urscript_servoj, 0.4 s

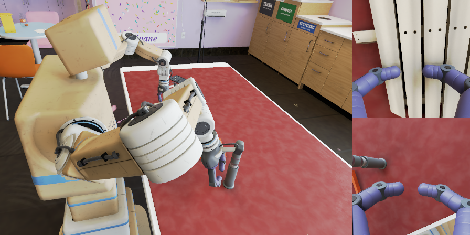R joints 149 44 -125 130 -66 9 -61, 402 -291 237, 42 0 -91, -55 -80 -25, 18, tips 0 -18 130, 0 17 131. L joints 106 54 -128 79 -65 11 -141, 413 487 15, 1 2 -100, 24 -97 -2, 28, tips 0 23 130, 0 -22 131. Torso joints 416. Base. Camera 112 -711 758, 26 79 -56, 96 -27 6
servoj([2.6006, 0.7609, -2.1825, 2.2732, -1.1599, 0.1632, -1.0698]) # right
rq_move(219) # right
set_thumb([0.000, -0.018, 0.130]) # right
set_index([0.000, 0.017, 0.131]) # right
servoj([1.8535, 0.9406, -2.2299, 1.3780, -1.1281, 0.2004, -2.4589]) # left
rq_move(198) # left
set_thumb([0.000, 0.023, 0.130]) # left
set_index([0.000, -0.022, 0.131]) # left
set_torso([0.416])
set_base([0.000, 0.000, 0.0000])

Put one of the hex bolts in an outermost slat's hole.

set_index([0.000, 0.016, 0.131]) # right
servoj([1.9504, 0.9511, -2.2187, 1.3994, -1.2256, 0.2287, -2.4706]) # left
rq_move(177) # left
set_thumb([0.000, 0.027, 0.130]) # left
set_index([0.000, -0.028, 0.131]) # left
